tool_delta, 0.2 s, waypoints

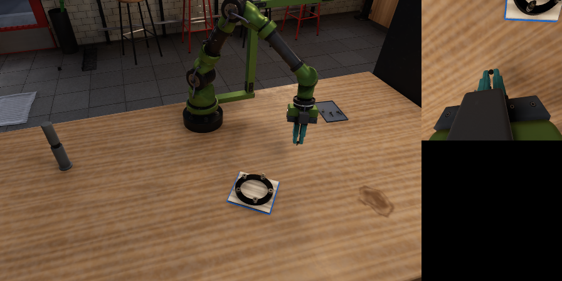R 290 691 809, -3 97 -22, -99 1 15, 11. Camera 782, -1 65 76, 100 2 0

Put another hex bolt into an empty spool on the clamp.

R595546522494532514496
